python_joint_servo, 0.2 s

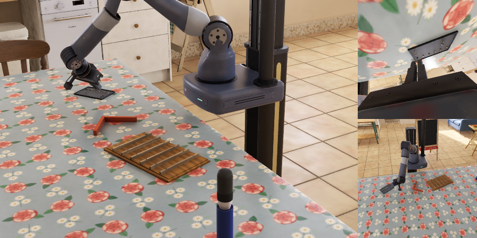R joints 23 64 70 -40 72 -35, 437 -313 60, -51 -45 -73, 58 -81 10, 6. Torso joints 499. Base. Camera 1001 1652 773, -39 -83 -40, -90 44 -3
arm.servo_j([0.409, 1.118, 1.225, -0.701, 1.262, -0.603])
arm.gripper.move(0.006)
torso.move(0.499)
base.move(0.000, 0.000, 0.000)

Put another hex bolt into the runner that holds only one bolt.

arm.servo_j([0.309, 1.089, 1.296, -0.700, 1.265, -0.353])
arm.gripper.move(0.000)
